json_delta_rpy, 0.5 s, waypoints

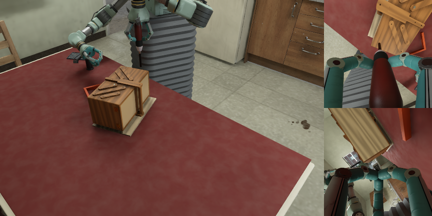R 460 160 127, -38 89 -27, -74 -46 -49, 0, tips 0 -7 132, 7 4 133, -6 5 133. L 289 439 344, 0 0 -100, 99 16 0, 27, tips 0 29 133, 16 -7 132, -16 -7 131. Base. Camera 627 1545 835, -29 -74 -61, -93 38 -1

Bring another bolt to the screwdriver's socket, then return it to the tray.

{"right": {"position": {"x": -0.1, "y": 0.0, "z": 0.0}, "thumb": {"thumb_x": 0.0, "thumb_y": 4.3, "thumb_z": -3.6}, "index": {"index_x": -3.2, "index_y": -1.8, "index_z": -1.9}, "middle": {"middle_x": 5.9, "middle_y": -4.0, "middle_z": -5.0}}, "left": {"position": {"x": -0.1, "y": -0.3, "z": 1.0}, "grip": 0.09, "thumb": {"thumb_x": 0.0, "thumb_y": -17.9, "thumb_z": -11.0}, "index": {"index_x": -16.0, "index_y": 13.0, "index_z": -13.0}, "middle": {"middle_x": 15.1, "middle_y": 10.9, "middle_z": -12.0}}}
